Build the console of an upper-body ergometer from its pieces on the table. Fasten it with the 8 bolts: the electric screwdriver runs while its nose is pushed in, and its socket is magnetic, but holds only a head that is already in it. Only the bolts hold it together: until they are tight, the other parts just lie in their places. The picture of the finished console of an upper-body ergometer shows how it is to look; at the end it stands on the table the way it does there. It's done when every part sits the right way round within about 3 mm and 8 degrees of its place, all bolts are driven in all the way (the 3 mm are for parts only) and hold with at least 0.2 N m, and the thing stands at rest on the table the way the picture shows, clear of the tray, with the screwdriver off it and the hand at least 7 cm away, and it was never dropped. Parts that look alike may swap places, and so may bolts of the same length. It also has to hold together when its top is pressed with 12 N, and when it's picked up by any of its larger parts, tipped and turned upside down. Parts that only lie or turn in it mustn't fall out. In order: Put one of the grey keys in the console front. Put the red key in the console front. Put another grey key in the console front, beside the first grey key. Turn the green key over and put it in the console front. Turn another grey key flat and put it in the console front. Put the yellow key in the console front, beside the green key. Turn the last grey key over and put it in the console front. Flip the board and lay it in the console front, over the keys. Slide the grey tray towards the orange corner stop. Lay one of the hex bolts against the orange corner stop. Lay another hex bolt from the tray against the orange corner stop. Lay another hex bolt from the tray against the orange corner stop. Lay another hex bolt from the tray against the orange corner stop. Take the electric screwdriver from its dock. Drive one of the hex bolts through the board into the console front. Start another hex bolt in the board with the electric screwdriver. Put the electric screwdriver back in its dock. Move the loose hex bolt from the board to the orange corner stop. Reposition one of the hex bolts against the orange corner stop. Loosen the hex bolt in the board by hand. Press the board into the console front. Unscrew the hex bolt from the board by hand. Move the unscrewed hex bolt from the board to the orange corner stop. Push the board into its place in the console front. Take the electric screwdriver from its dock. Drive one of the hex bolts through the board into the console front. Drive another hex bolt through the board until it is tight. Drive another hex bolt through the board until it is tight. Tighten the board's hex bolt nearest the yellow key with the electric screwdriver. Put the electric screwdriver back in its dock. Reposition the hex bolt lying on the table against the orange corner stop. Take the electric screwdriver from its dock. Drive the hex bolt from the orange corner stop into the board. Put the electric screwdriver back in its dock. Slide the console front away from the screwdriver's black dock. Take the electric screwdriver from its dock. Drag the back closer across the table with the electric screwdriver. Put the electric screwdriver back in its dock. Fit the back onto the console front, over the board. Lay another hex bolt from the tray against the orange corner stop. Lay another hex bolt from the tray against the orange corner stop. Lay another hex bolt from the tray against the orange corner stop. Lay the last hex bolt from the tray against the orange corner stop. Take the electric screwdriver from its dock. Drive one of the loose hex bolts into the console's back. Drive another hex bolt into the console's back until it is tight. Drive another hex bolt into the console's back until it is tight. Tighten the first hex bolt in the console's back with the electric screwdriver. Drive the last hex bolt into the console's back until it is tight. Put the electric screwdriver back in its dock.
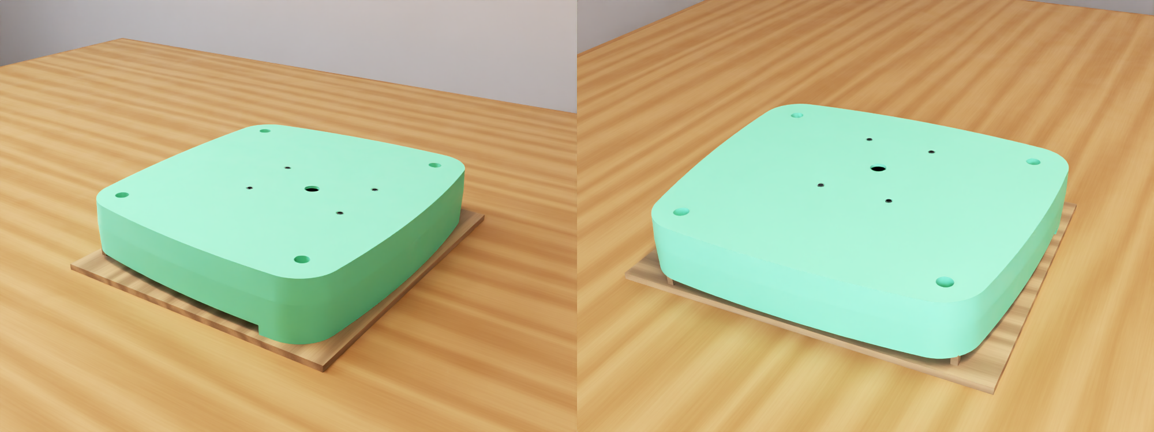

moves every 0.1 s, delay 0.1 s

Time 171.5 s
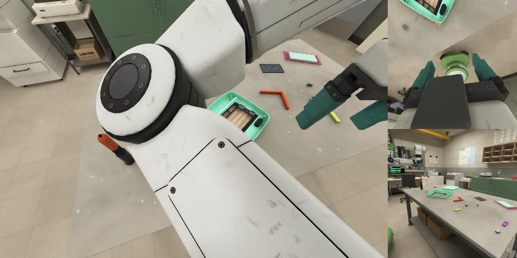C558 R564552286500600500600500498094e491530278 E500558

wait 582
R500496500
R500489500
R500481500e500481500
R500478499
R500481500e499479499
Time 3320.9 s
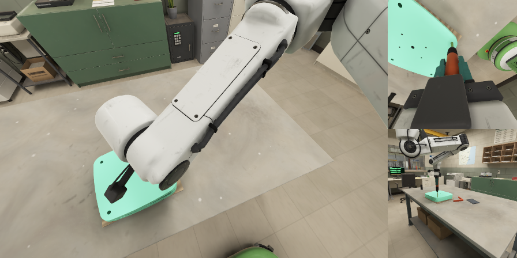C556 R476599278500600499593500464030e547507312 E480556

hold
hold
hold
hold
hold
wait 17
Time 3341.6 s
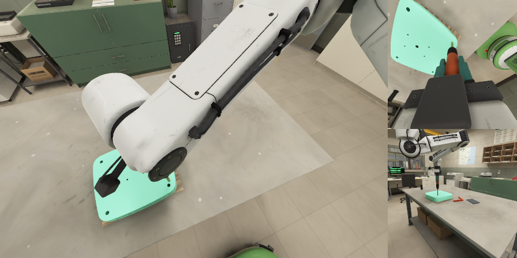C556 R476591279500600499593500464030e550501311 E480556

hold
hold
hold
hold
hold
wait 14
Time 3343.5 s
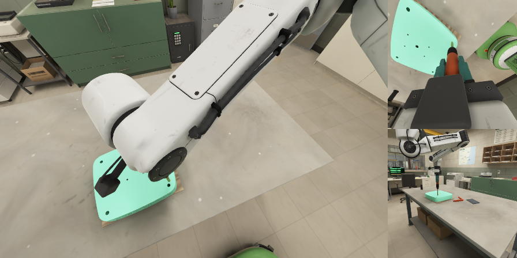C556 R476591279500600499593500464030e550501311 E480556

hold
hold
hold
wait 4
R499503496
R497509491
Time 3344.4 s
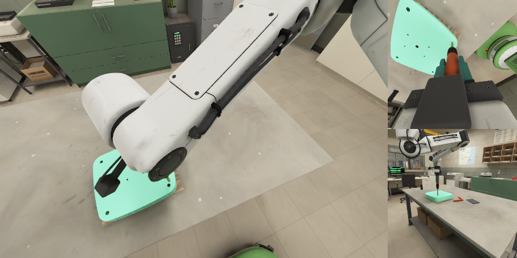C556 R476591279499600499593500464030e549502311 E480556

R497512492
R498510496
R500506499
hold
hold
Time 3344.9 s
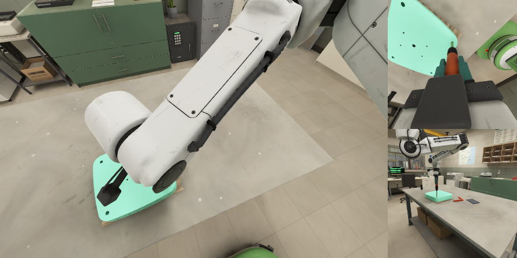C556 R475597276500600499593500464030e547506312 E480556

hold
hold
R500499500
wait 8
R500499499
R500500499
hold
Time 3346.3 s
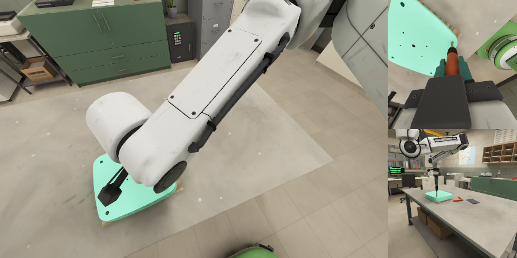C556 R475597276499600499593500464030e547506312 E480556

R500501500
R500502500
R500502500
R500501499
R500501499
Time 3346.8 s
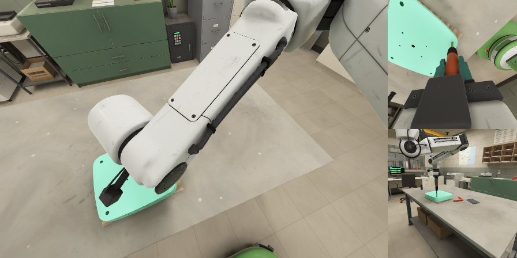C556 R475598276499600499593500464030e546507312 E480556

R500501499
R500501500
hold
hold
hold
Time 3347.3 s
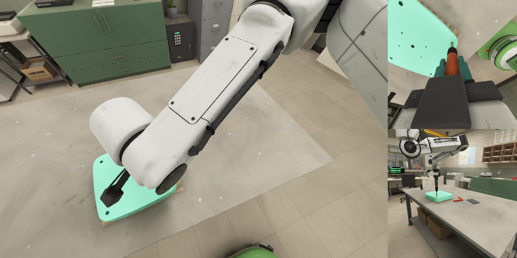C556 R475599276500600499593500464030e546507312 E480556

hold
hold
hold
hold
hold
hold
hold
hold
hold
hold
hold
hold
hold
hold
R501499500
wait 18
R500500500
hold
R500501500
hold
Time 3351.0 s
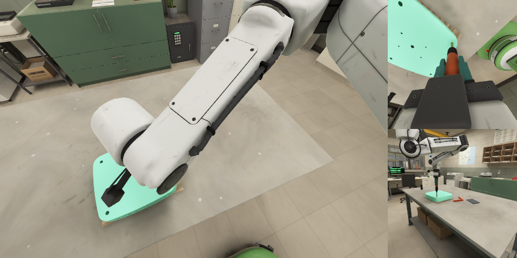C556 R475599276500600499593500464030e546508313 E480556

R500500500
R500500500
Re499498500
R500500500
R501500500
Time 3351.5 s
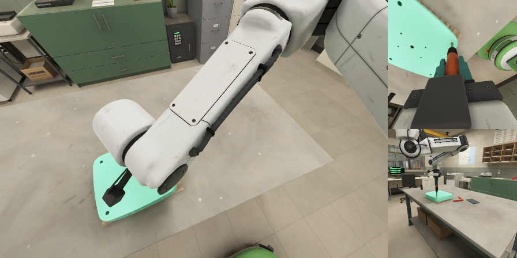C556 R475600276499600499593500464030e546508313 E480556

R501501500
hold
R500500500
R500500500
R500499500
